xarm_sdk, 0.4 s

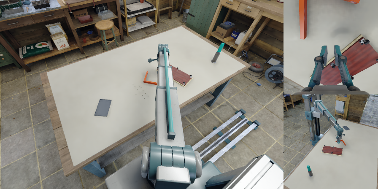R 679 -477 74, -1 0 -100, 86 -52 -1, 17. Base. Camera 18 130 902, 51 -33 -79, -54 -84 0
arm.set_servo_cartesian([678.8, -477.5, 73.6, -179.5, 0.2, 58.9])
arm.set_gripper_position(147)
base.move(0.0, 0.0, 0.0)

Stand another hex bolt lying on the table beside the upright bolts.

arm.set_servo_cartesian([697.8, -397.7, 64.6, -179.6, 2.4, 49.5])
base.move(0.0, 0.1, 0.0)
